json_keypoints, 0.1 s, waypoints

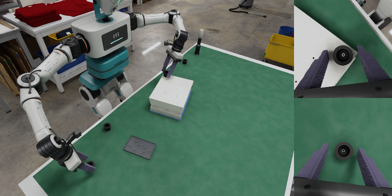R 456 -544 48, 6 34 -94, 98 -19 0, 64. L 401 182 129, -17 -30 -94, -86 51 -1, 64. Base. Camera 916 -694 840, -45 58 -68, 79 61 0
{"right": {"points": [448.7, -585.2, 160.5, 415.1, -536.2, 48.0, 497.8, -551.9, 47.9]}, "left": {"points": [421.4, 217.7, 241.4, 364.8, 203.1, 128.5, 437.2, 160.3, 129.0]}, "base": [0.0, 0.0, 0.000]}

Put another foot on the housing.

{"right": {"points": [451.5, -583.0, 143.3, 417.8, -533.3, 31.2, 500.6, -548.6, 31.2]}, "left": {"points": [422.2, 217.1, 241.5, 364.9, 203.0, 128.9, 437.4, 160.2, 128.8]}}
